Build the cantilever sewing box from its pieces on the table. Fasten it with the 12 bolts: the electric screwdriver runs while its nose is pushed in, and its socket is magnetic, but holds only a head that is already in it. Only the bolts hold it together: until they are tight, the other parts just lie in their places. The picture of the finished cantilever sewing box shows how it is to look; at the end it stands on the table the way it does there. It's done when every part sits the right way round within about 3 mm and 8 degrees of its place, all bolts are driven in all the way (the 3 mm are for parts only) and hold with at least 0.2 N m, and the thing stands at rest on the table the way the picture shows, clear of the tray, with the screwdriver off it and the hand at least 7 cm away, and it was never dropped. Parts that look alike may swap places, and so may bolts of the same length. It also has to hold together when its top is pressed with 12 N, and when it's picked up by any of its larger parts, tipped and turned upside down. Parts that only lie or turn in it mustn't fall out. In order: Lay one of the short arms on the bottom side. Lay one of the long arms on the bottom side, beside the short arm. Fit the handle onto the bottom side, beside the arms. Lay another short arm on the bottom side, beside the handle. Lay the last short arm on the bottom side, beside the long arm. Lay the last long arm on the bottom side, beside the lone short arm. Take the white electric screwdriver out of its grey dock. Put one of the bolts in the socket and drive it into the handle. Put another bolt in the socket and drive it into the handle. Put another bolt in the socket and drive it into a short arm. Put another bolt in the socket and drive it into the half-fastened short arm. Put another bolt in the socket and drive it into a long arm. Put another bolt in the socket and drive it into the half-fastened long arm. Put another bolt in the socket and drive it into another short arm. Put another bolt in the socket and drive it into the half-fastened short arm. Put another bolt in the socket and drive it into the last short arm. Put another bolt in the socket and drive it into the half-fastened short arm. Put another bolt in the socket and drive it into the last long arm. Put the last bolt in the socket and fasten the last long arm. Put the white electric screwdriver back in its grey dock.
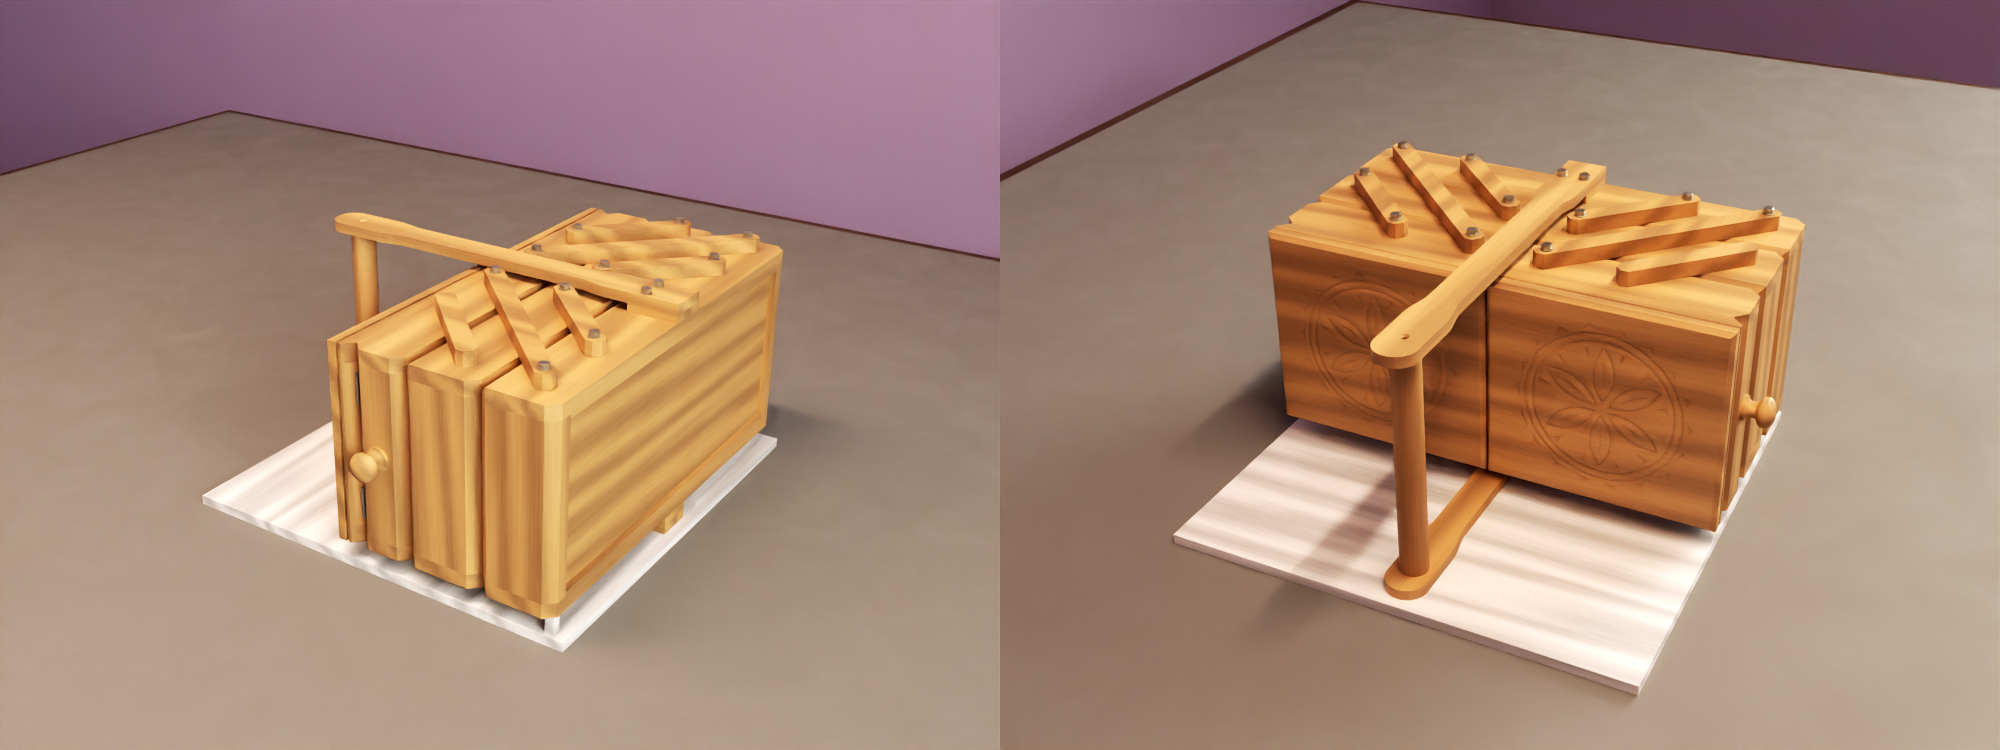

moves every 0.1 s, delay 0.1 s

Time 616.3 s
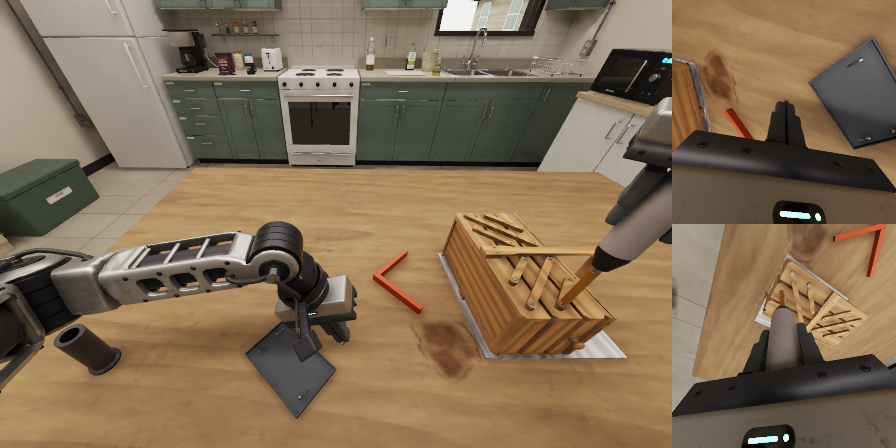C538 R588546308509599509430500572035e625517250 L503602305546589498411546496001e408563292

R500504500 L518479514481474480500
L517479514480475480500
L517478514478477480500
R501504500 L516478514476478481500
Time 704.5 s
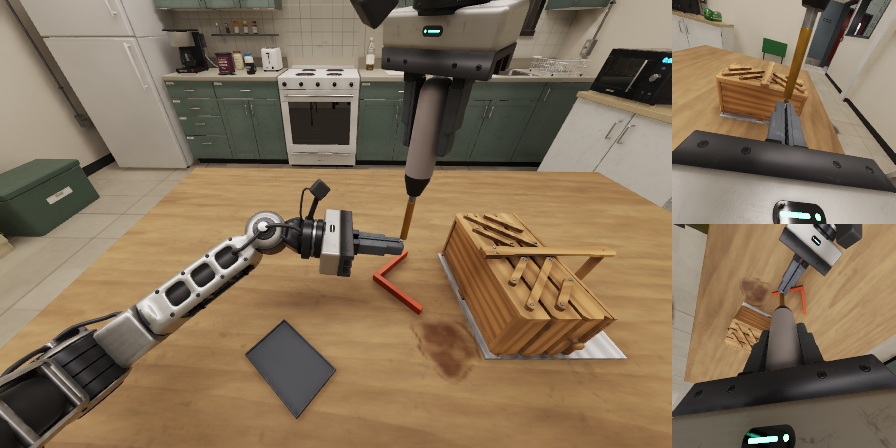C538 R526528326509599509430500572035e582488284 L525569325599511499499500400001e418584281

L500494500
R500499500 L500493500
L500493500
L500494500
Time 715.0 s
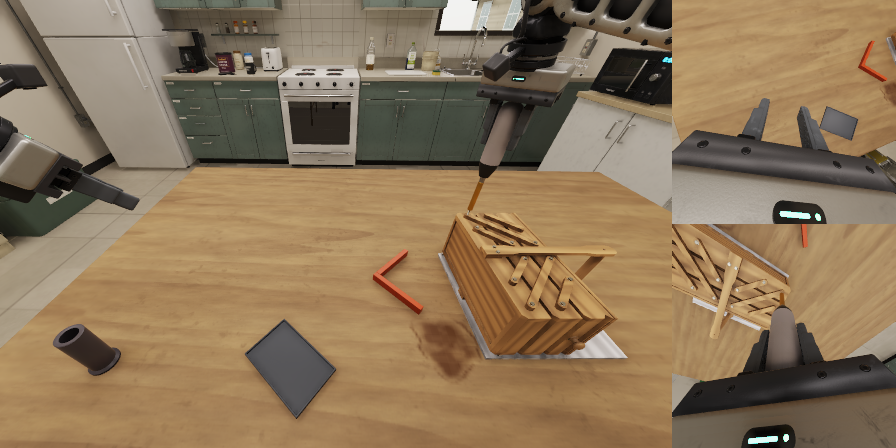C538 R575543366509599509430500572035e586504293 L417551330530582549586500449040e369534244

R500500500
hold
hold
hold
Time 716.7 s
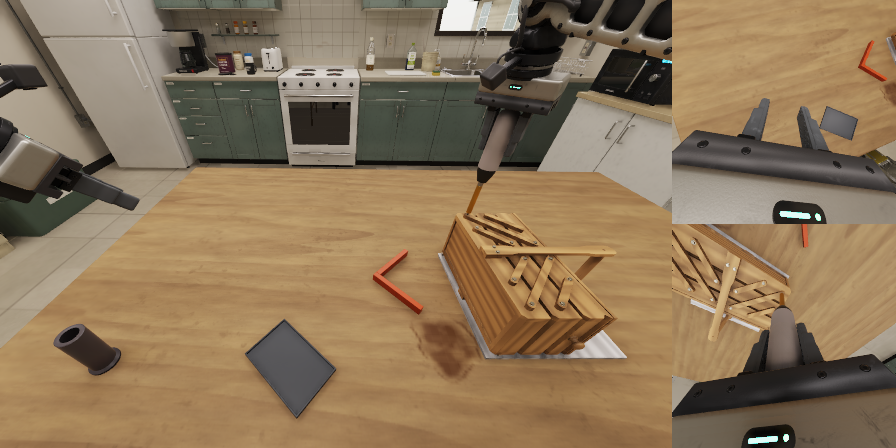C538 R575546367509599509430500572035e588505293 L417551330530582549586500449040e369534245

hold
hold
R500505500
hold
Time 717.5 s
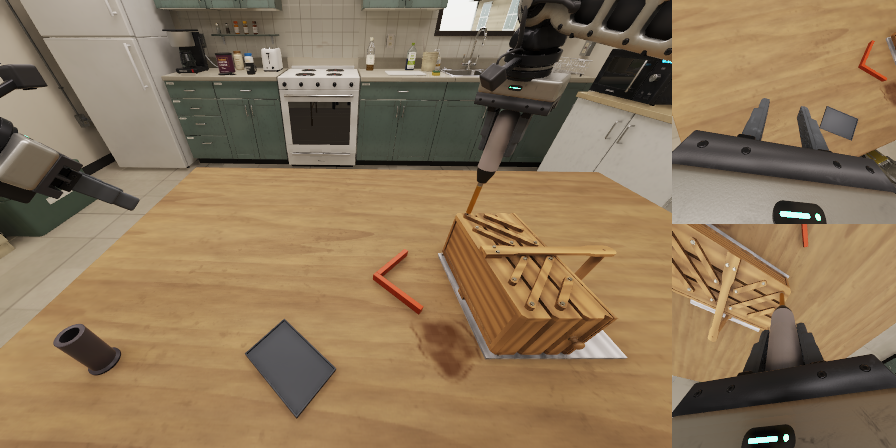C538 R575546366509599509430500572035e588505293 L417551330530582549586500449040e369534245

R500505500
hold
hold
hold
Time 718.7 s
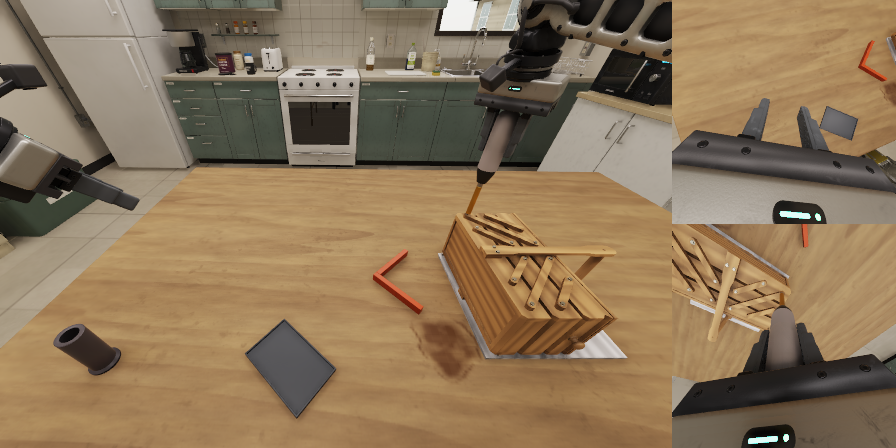C538 R575546367509599509430500572035e588505293 L417551330530582549586500449040e369534245

hold
R501505500
hold
hold
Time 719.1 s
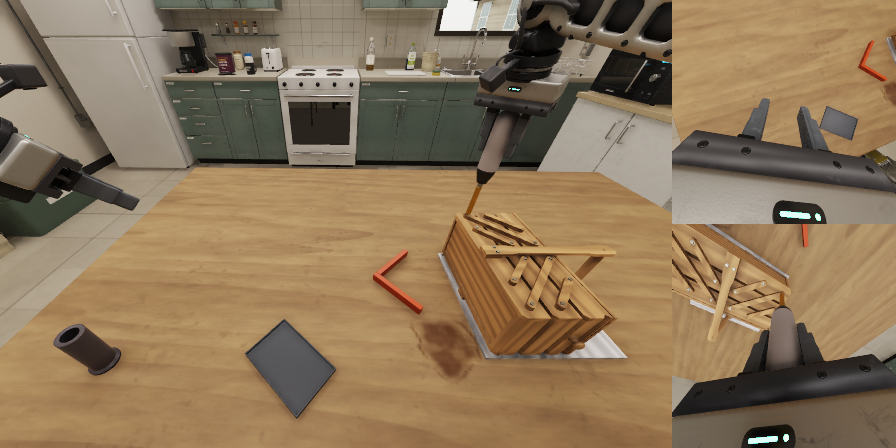C538 R575546366509599509430500572035e588505293 L417551330530582549586500449040e369534245

hold
hold
R501505501
hold
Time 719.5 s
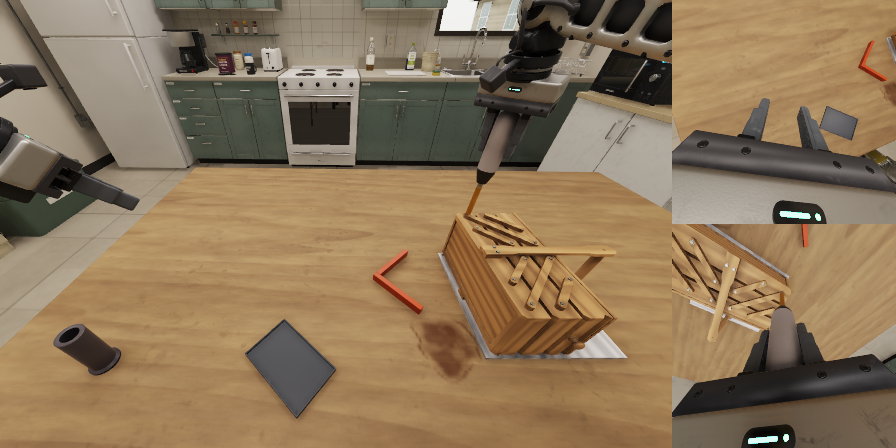C538 R575546366509599509430500572035e588505293 L417551330530582549586500449040e369534245

R500505500
R500505500
hold
hold
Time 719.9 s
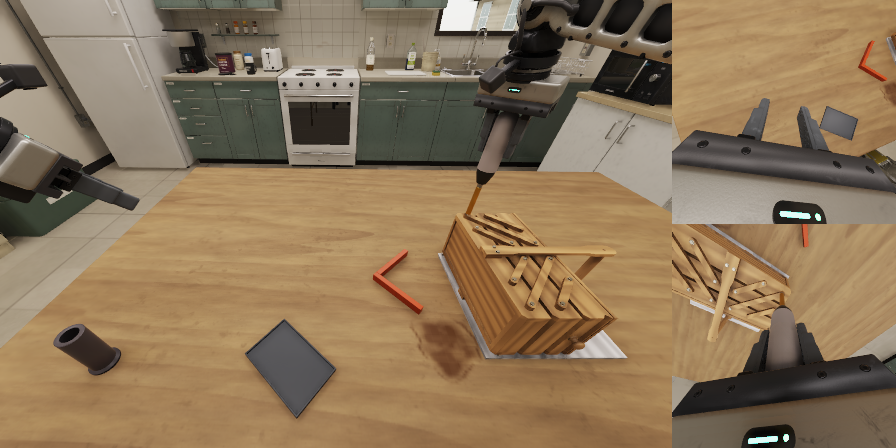C538 R575546367509599509430500572035e588505293 L417551330530582549586500449040e369534245

R501506500
hold
hold
hold
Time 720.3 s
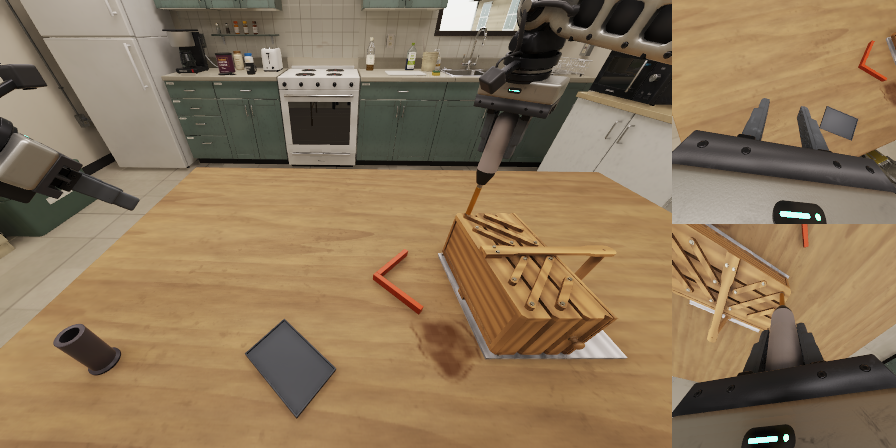C538 R575547366509599510430500572035e588506293 L417551330530582549586500449040e369534245

R500505501
hold
hold
hold
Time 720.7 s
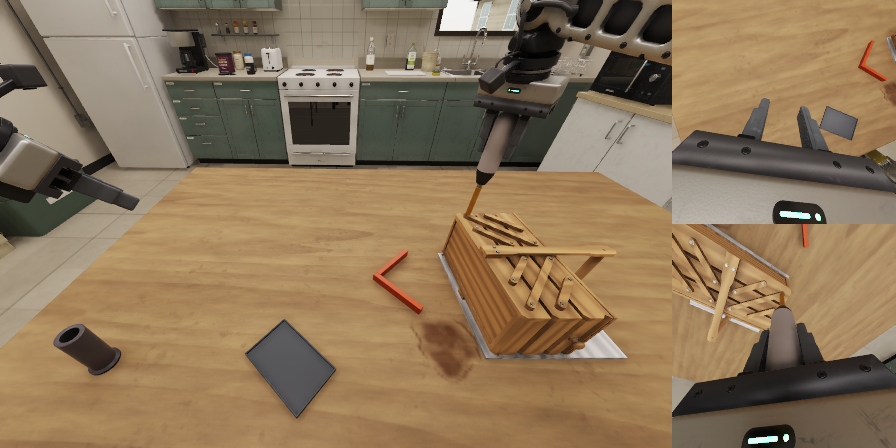C538 R575547367509599509430500572035e588506293 L417551330530582549586500449040e369534245

hold
R500505500
hold
hold
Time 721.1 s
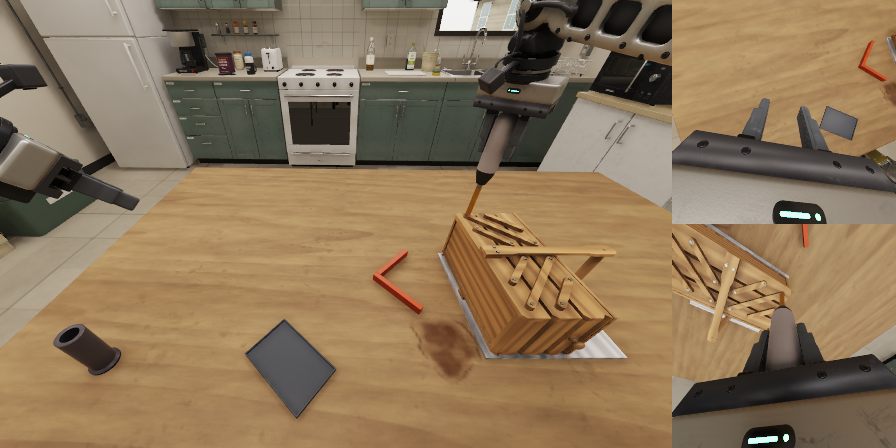C538 R575547367510599509430500572035e588506293 L417551330530582549586500449040e369534245

R501505500
hold
hold
R500505501
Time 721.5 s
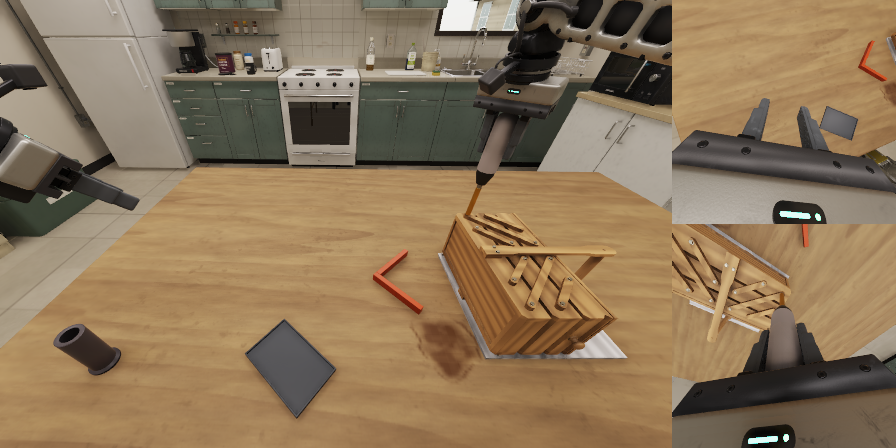C538 R575547366509599509430500572035e588506293 L417551330530582549586500449040e369534245

hold
hold
hold
hold
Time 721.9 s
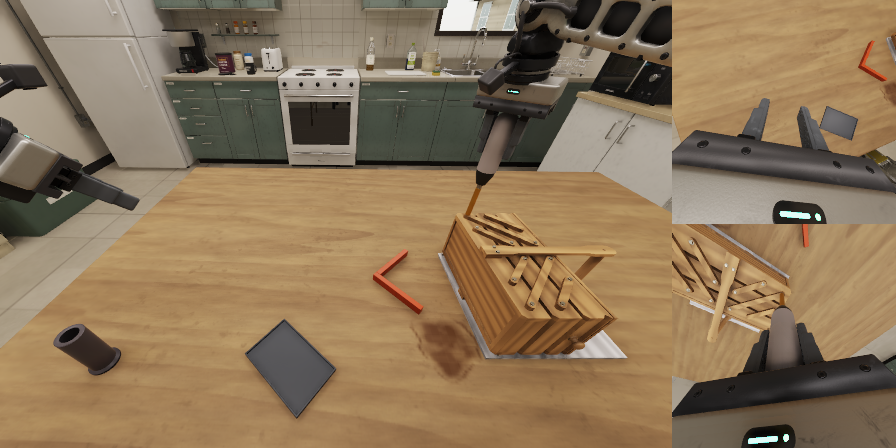C538 R575547367510599509430500572035e588506293 L417551330530582549586500449040e369534245

hold
hold
hold
hold
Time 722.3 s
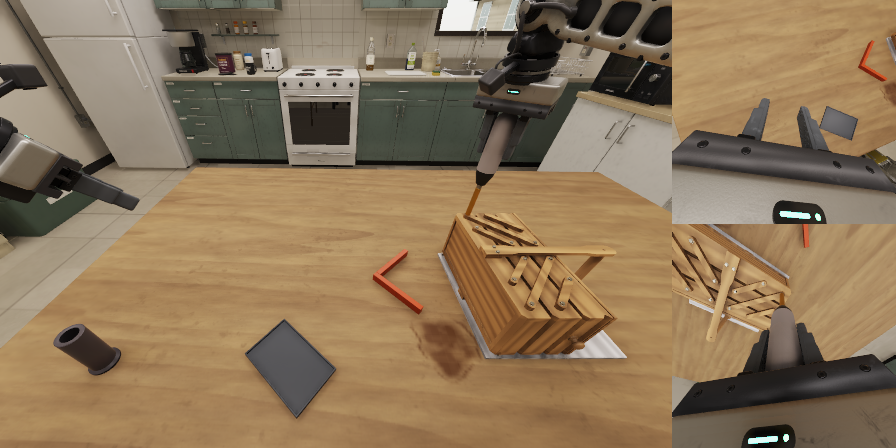C538 R575547367509599509430500572035e588506293 L417551330530582549586500449040e369534245

hold
hold
hold
hold
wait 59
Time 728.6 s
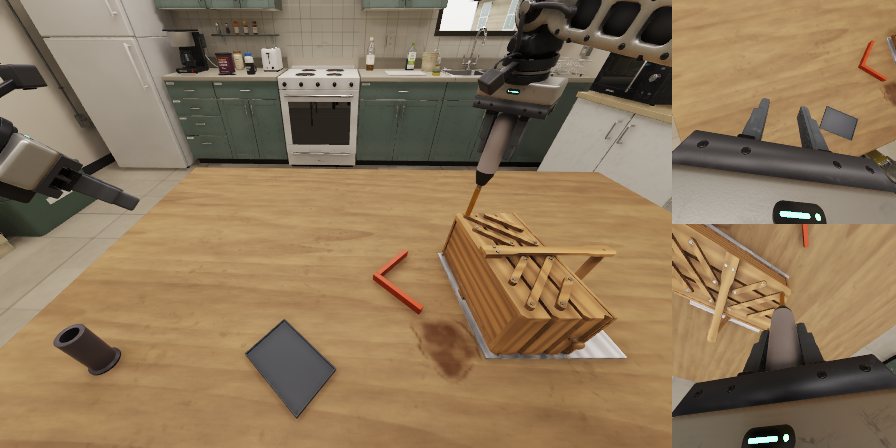C538 R575547367509599509430500572035e588506293 L417551330530582549586500449040e369534245

hold
hold
hold
hold
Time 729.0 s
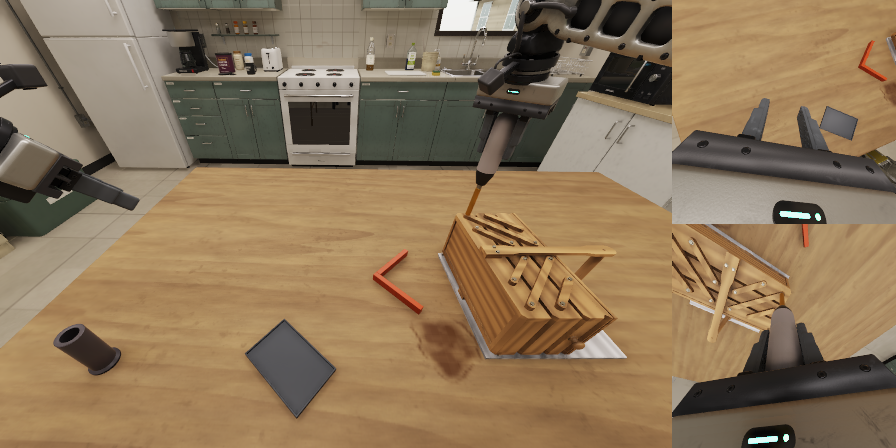C538 R575547367509599509430500572035e588506293 L417551330530582549586500449040e369534245

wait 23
R500504500
R500502500
R500500500
R500499500
R500496500
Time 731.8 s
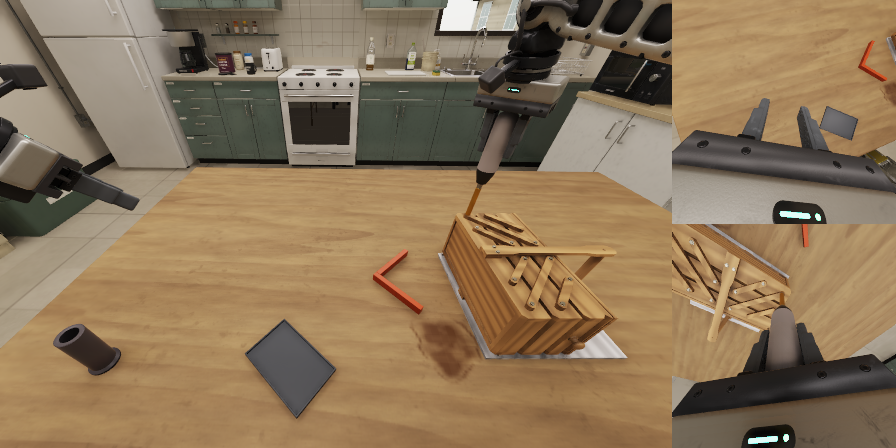C538 R575546366509599509430500572035e588505293 L417551330530582549586500449040e369534245

R498493499
R494489498
R486486495
R479489493
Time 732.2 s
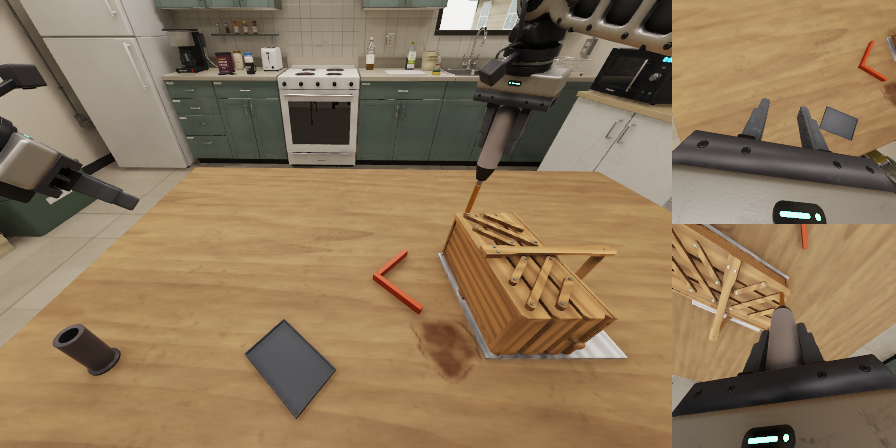C538 R572543366509599509430500572035e586504293 L417551330530582549586500449040e369534245

R470493490
R463495488
R458497487
R455498486e489491501
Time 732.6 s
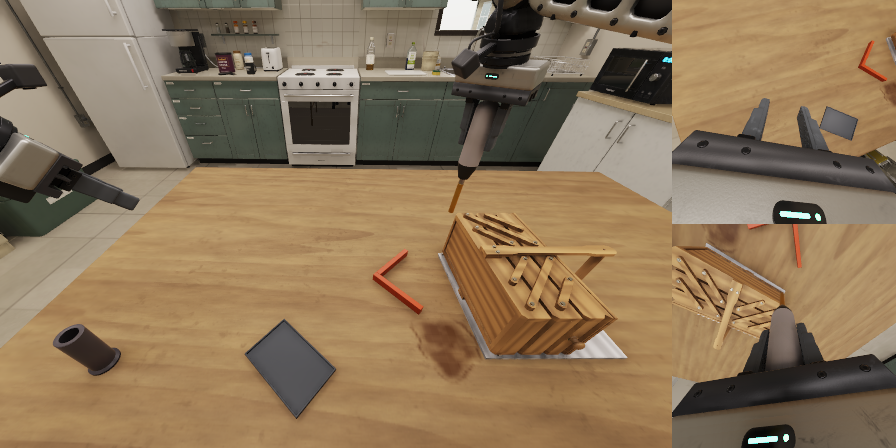C538 R557541361509599509430500572035e584501293 L417551330530582549586500449040e369534245

R454500486
R456500486
R458500487
R461499488
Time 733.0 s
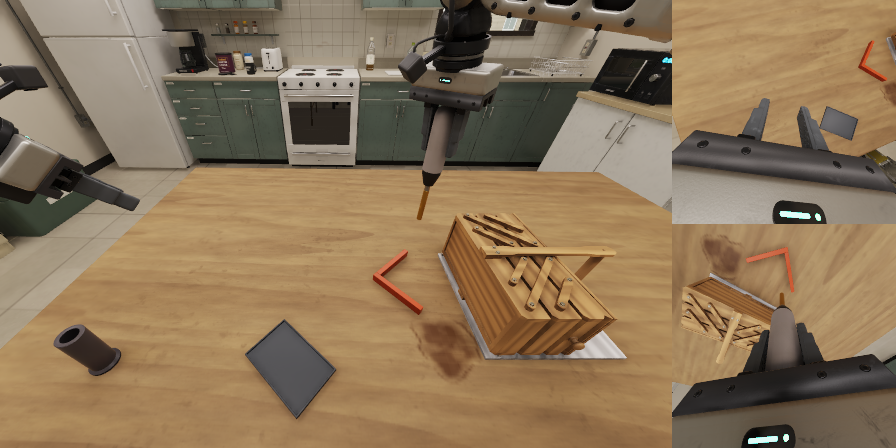C538 R539542355509599509430500572035e578499294 L417551330530582549586500449040e369534244

R469498490
R477499492
R487499496
R494499498
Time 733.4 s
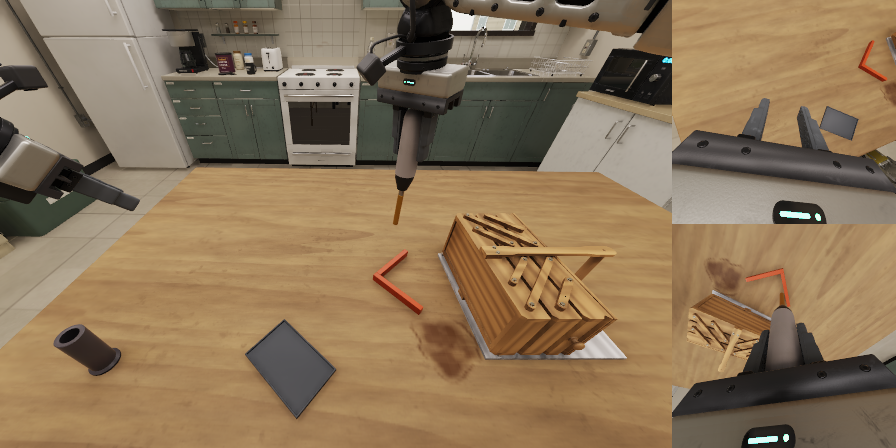C538 R528542352509599509430500572035e573498295 L417551330530582549586500449040e369534244

R498499499
hold
hold
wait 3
B493500500
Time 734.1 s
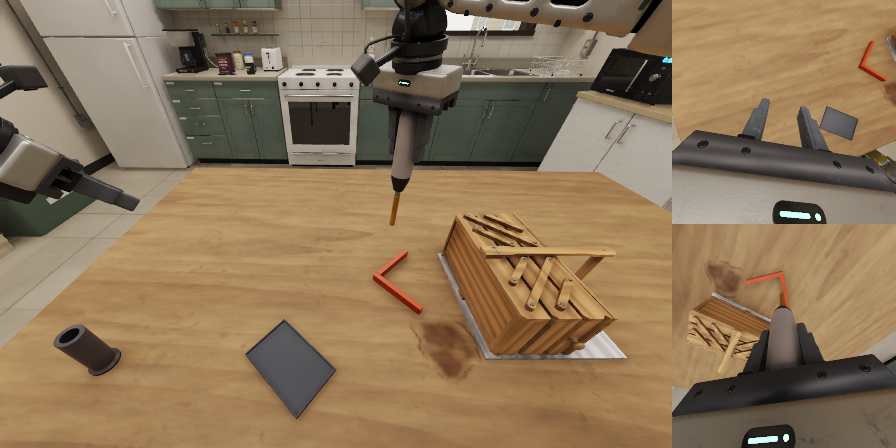C538 R528542351509599509430500572035e573498295 L417551330530582549586500449040e369534244

B479500500
R500497498 B463500500
B452500500
B449500500
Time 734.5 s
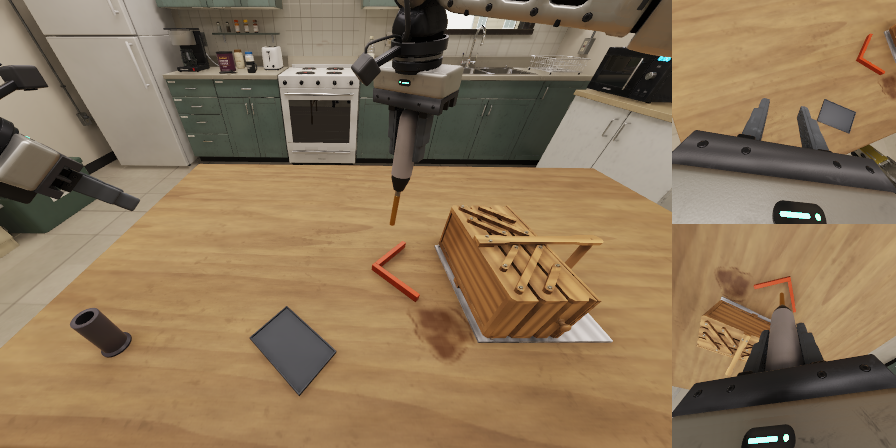C538 R528542351509599509430500572035e572498298 L417551330530582549586500449040e369534247

B454500500
B466500500
B482500500
R499500502 L499501501 B496500503
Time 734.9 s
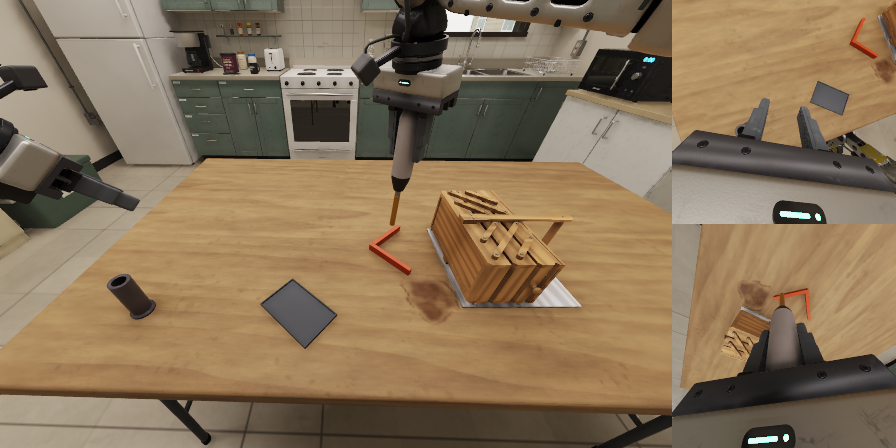C538 R528542352509599509430500572035e573498296 L417551330530582550586500449040e369534245

R496500503499499500500 L497501499499499500500 B503500510
R490500503500498500500 L492501495500497500500 B505500520
R484499502500497500500 L486500490500496500500 B505500530
R480498503500496500500 L484500487500496500500 B505500539
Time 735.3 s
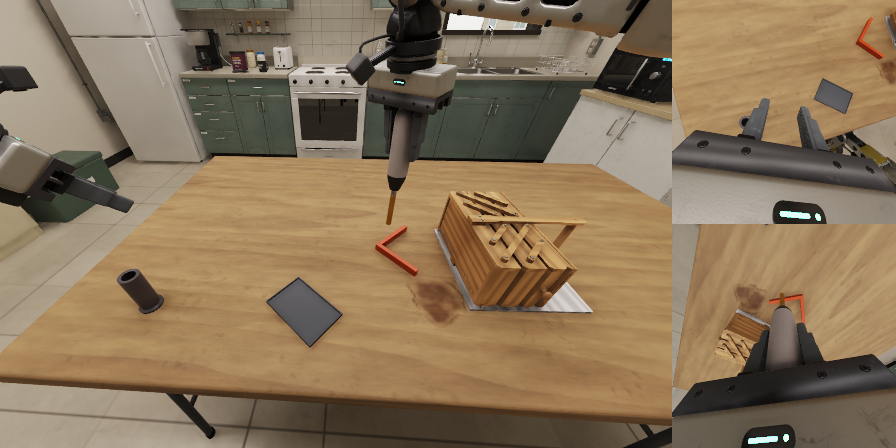C538 R524542352509599509429500570035e569498296 L414551328528582550588500452040e369531239

R480499503500495500500 L485500487500496500500 B506500547
R481499503501496500500 L485500487500496500500e501486475 B507501555
R482498502501496500500e483498501 L486500488500497500500 B508501562
R483498502500496500500 L487500489500497500500e502491480 B509501568
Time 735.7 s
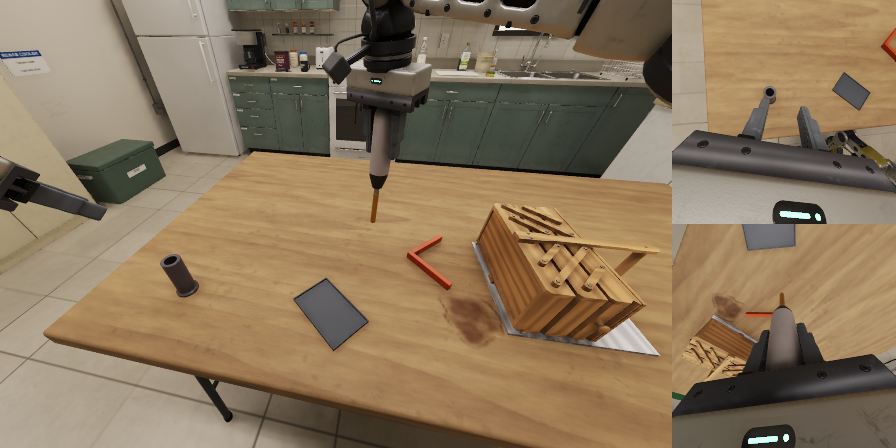C538 R516542354508599510424500565035e562498298 L408551322525582552590500457040e369524229

R486498501500497500500 L489499490500497500500 B510500573
R489500501500498500500 L491500491500497500500 B510500577
R490499501500498500500 L493500492 B511501580
R491498500500498500500 L493500493500498500500e501499491 B511501582
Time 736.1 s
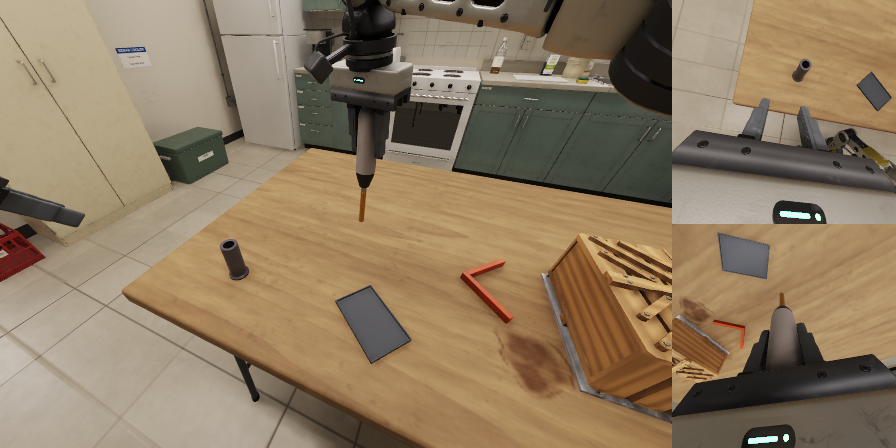C538 R511542354508599510422500562035e556499298 L404551318523582553592500460040e370521222

R492499500 L495500495 B511501583
R496499500501499500500 L498500497500499500500 B511501583
B511501582
R501498500 L500501501 B511501579
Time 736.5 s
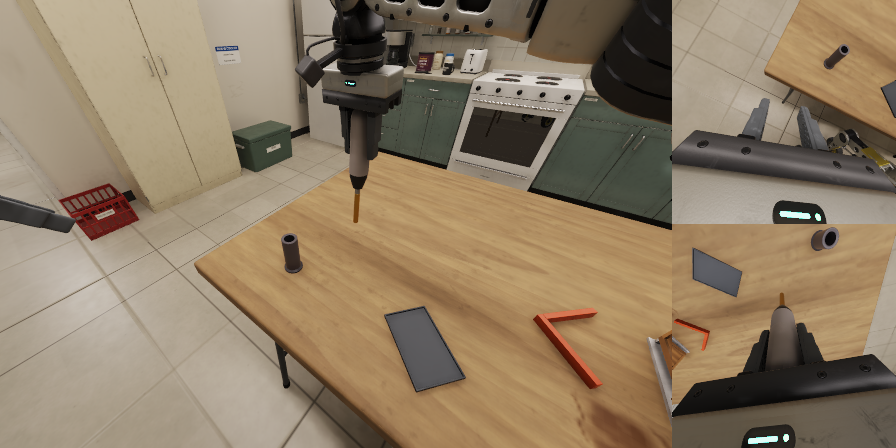C538 R509542354508599510421500561035e555499298 L402552317522582553592500462040e371522220

R504499499500501500500 L502500503500501500500 B510501575
R507499499 L505499505500502500500 B510500570
R509499499500502500500 L507499506500502500500 B509500565
R512498499500503500500 L509500507500502500500 B508500558
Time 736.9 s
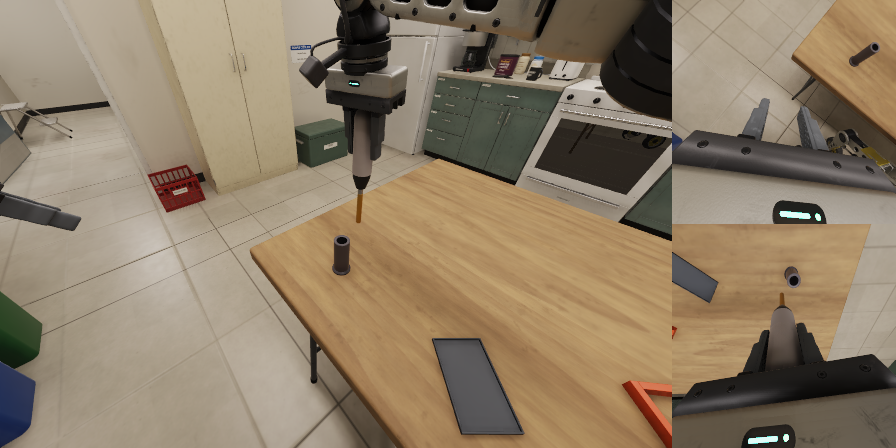C538 R511543354508599510422500562035e557499298 L404552319523582553592500460040e370523223

R513498498500503500500 L509500508500503500500 B507501550
R514498497500503500500 L510500510500503500500 B506501542
R516499497500503500500 L512500511500503500500 B504500534
R518499497500504500500 L514500511500504500500 B503500525
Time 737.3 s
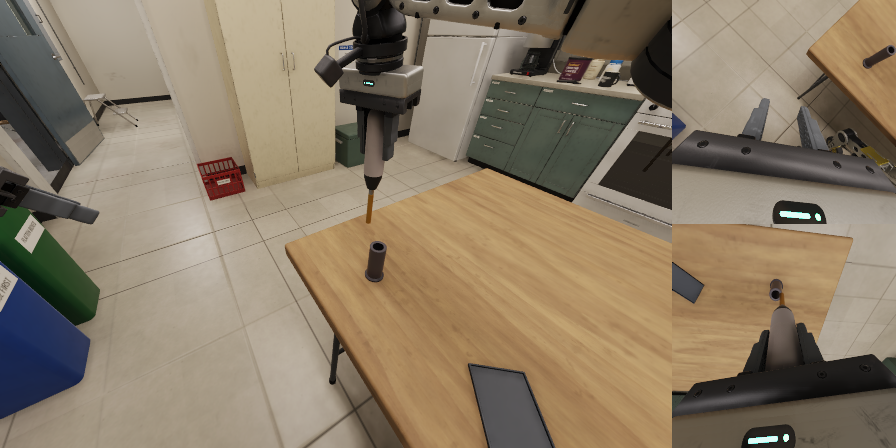C538 R517543353509599510425500566035e563498297 L409552323526582552590499456040e369526230

R519498497500504501500 L516499512500504501500 B502500515
R520498497500504500500 L516500513500504500500
R519499496500504500500 L515500512500504500500e502516526
R515499496500504500500 L512499508500503500500
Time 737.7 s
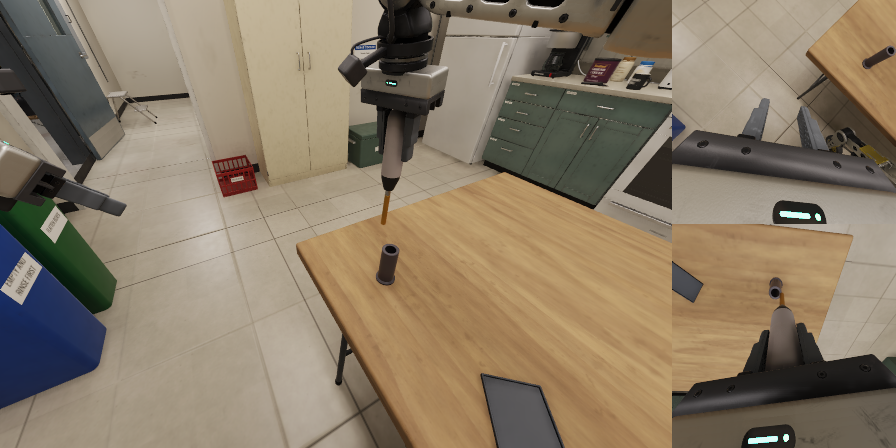C538 R525542352509599509429500570035e570498296 L415551328529582550587500450040e369532241

R508499497 L508500505500502500500
R503498499
hold
hold
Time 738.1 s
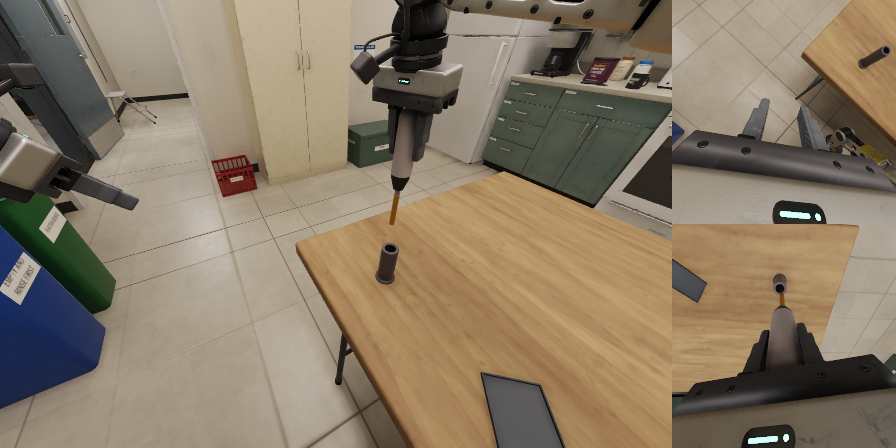C538 R528542352509599509430500572035e572498295 L417551330529582549586500449040e369533244

L500500500
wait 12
R500500500
R501501500
R502506499
R502511498
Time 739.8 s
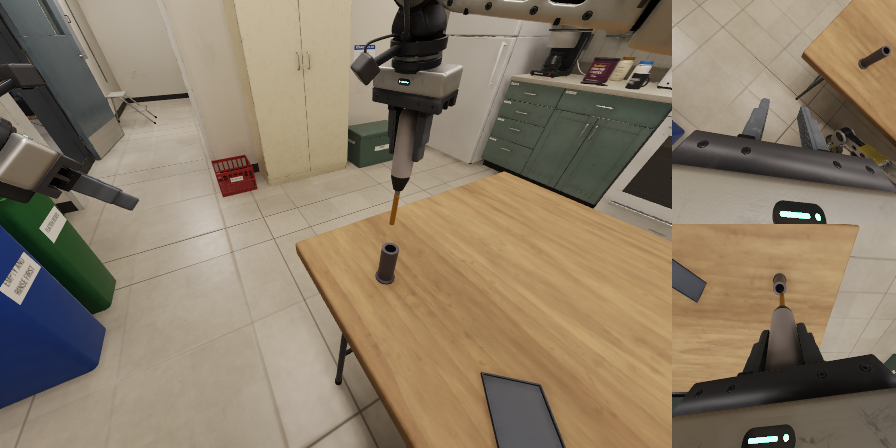C538 R528542352509599509430500572035e573498295 L417551330529582549586500449040e369533244

R503518499
R503523499
R502527499
R501527499
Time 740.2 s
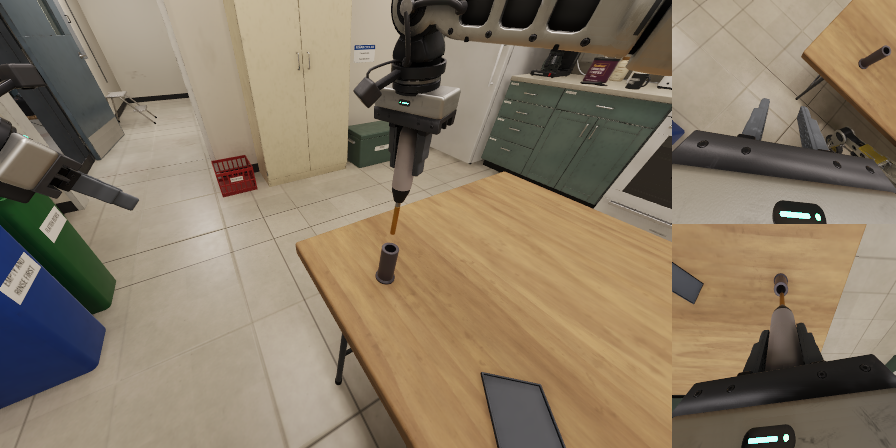C538 R529551351509599509430500572035e576502296 L417551330529582549586500449040e369533244

R500527499
R500527499
R500527499
R500527500
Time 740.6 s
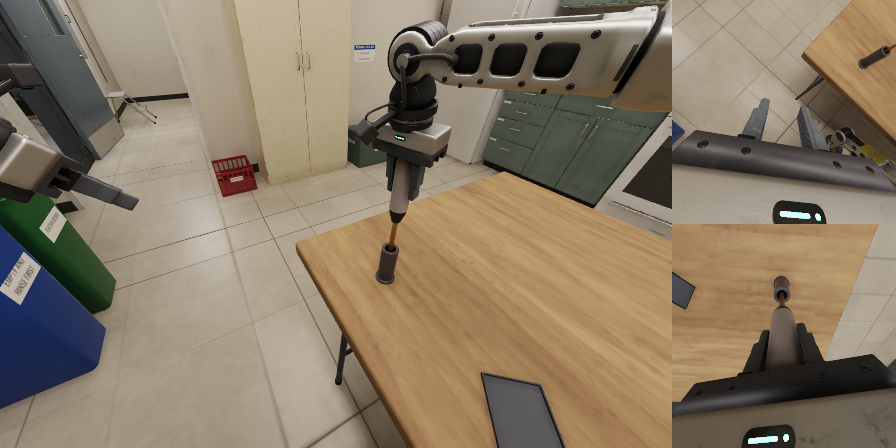C538 R529563351509599509430500572035e578507298 L417551330529582549586500449040e369533244

R500526500
R500525500
R500521500e499506502
R500517500
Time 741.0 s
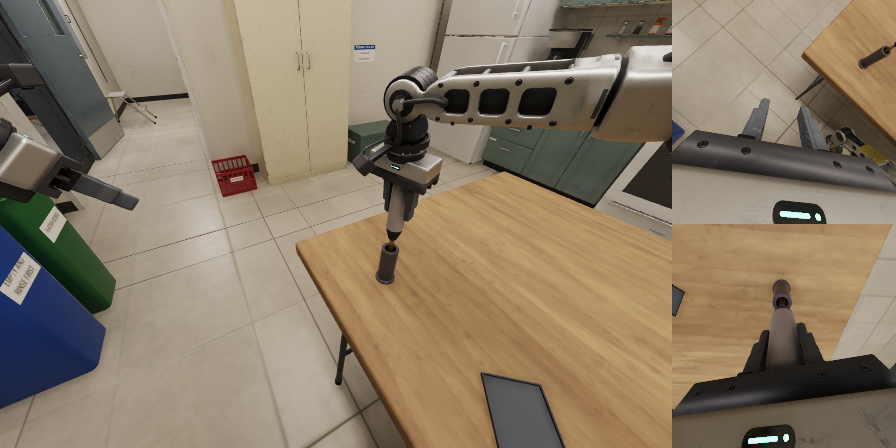C538 R529575351509599509430500572035e578512299 L417551330529582549586500449040e369533244

R499511500
R499509499
R500507499
R500506500
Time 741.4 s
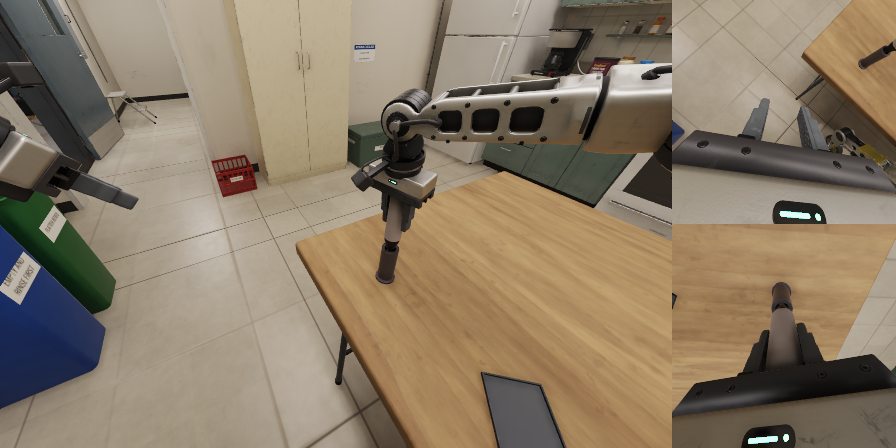C538 R529580351509599509430500571035e578513300 L417551330529582549586500449040e369533244

R500504500
R500502500
R500501500
hold
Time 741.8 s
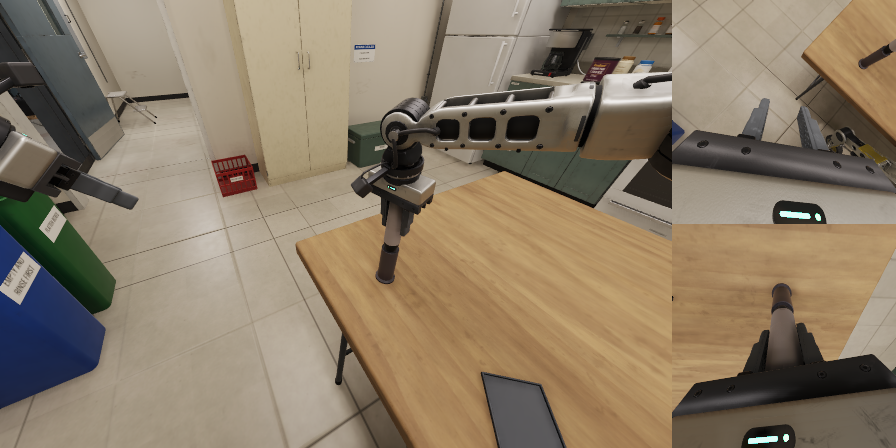C538 R529582351509599509430500572035e578514300 L417551330529582549586500449040e369533244

hold
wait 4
R499501499500500500519
hold
R500501500
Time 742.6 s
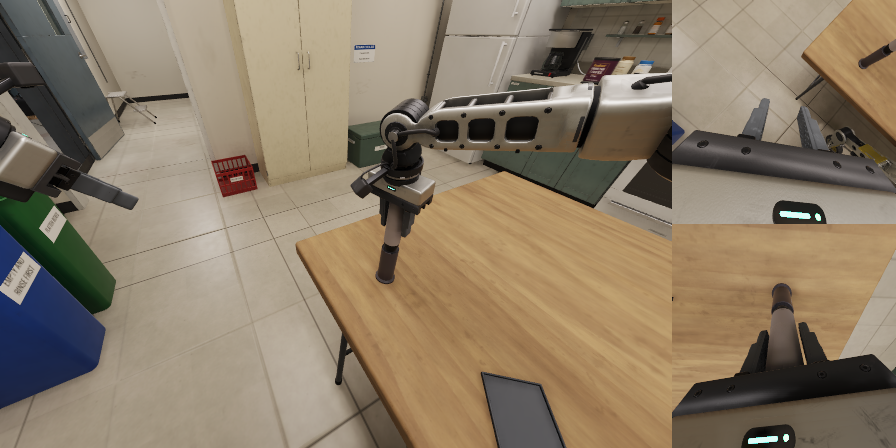C538 R529582351509599509430500572054e578514300 L417551330529582549586500449040e369533244

hold
hold
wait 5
R500499500
R500496500
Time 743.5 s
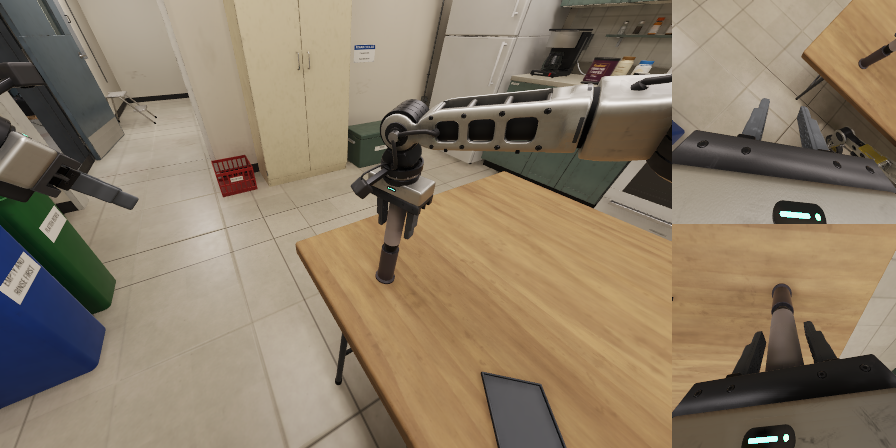C538 R529582351509599509430500572054e578514300 L417551330529582549586500449040e369533244

R500492500
R500486500
R500480500500500500504
R499473500
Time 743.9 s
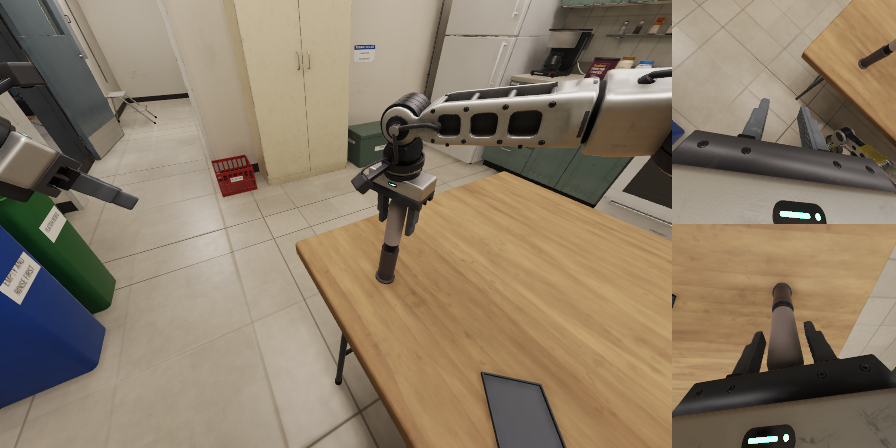C538 R529578351509599509430500572054e578512299 L417551330529582549586500449040e369533244

R499468500500500500507
R499464500
R500463500500500500504
R500468499
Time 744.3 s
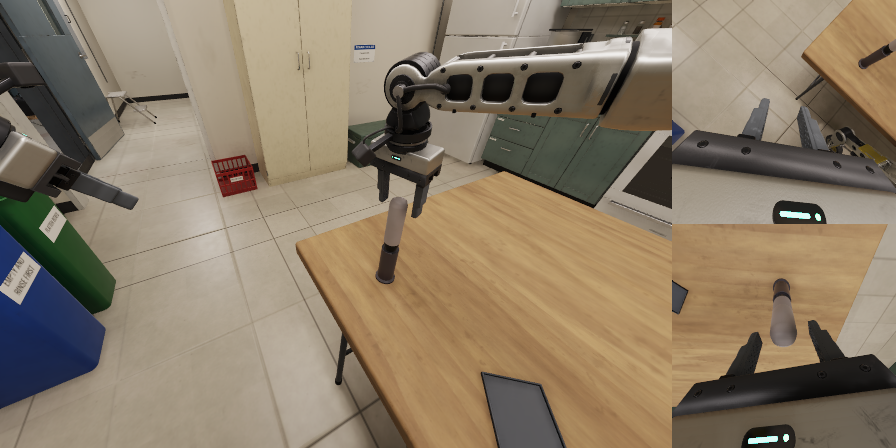C538 R529564351509599509430500572069e577506298 L417551330529582549586500449040e369533244

R500476500
R500486500
R500493501
R500497501
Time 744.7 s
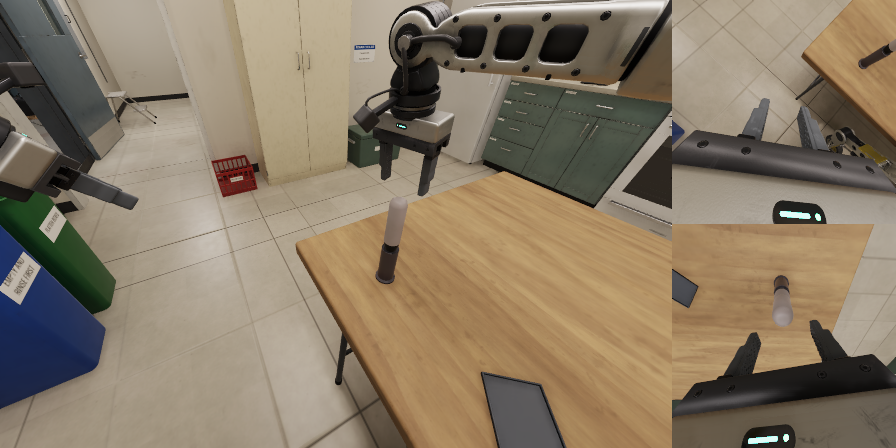C538 R529555351509599509430500572069e577503297 L417551330529582549586500449040e369533244

hold
hold
hold
hold
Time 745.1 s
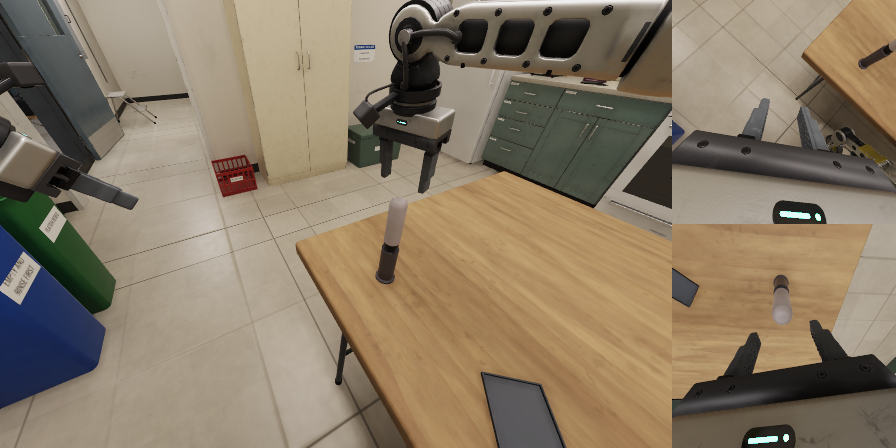C538 R529555351509599509430500572069e576503297 L417551330529582549586500449040e369533244

hold
hold
hold
hold
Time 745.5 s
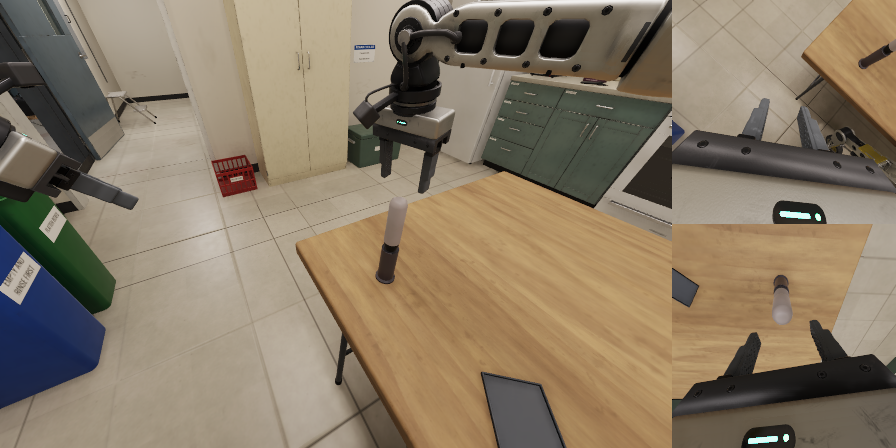C538 R529555351509599509430500572069e576503297 L417551330529582549586500449040e369533244

hold
hold
hold
hold
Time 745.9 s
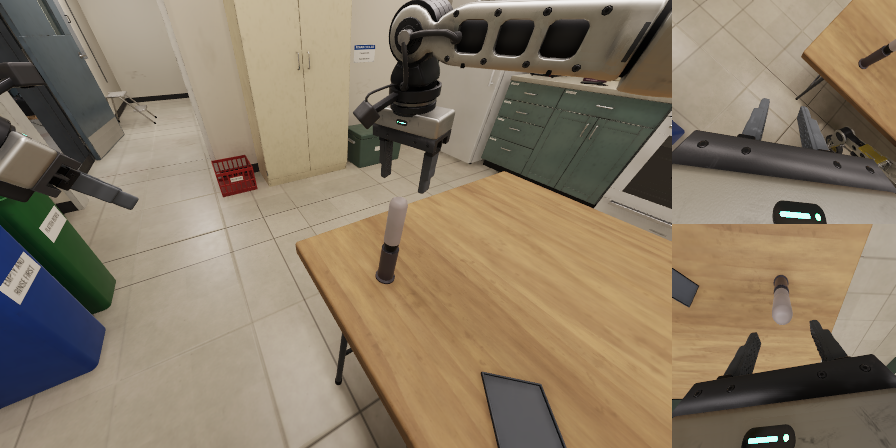C538 R529555351509599509430500572069e576503297 L417551330529582549586500449040e369533244

done
